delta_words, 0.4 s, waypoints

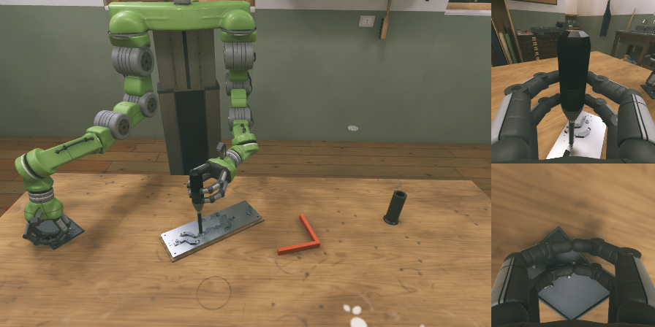R -585 712 648, -9 98 -18, -95 -14 -29, 0, tips 18 -7 130, 18 6 130, -18 7 131, -18 -7 130. L -127 536 671, -53 11 -84, -85 0 53, 27, tips 18 21 146, 18 -22 146, -18 -22 145, -18 21 146. Base. Camera 717, 1 55 84, 100 -1 0

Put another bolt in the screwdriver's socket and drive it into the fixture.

R left 1 up 7 tipaway 0t500502499i500496498m500495497r500504498 L down 2 tipaway 0 close 15t499471486i501544473m501543474r501459477
